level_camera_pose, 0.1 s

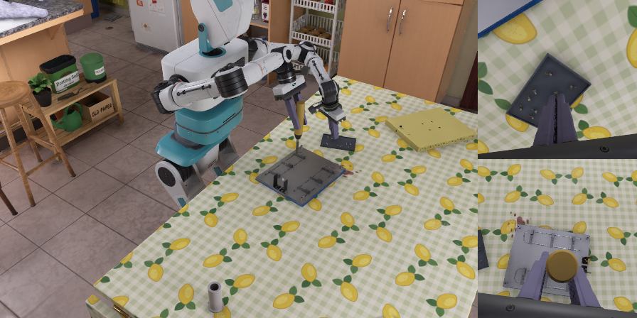R 212 902 1388, 30 91 -27, -68 0 -73, 31. L 405 1122 1628, 23 96 13, -47 0 88, 2. Base. Camera 1153, -1 61 79, 100 2 0
R553726597530591473432500427031 L601781657523596513453500588002 B500500500

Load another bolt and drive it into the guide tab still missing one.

R553725597530591472432500426000 L601780657523596513453500588000
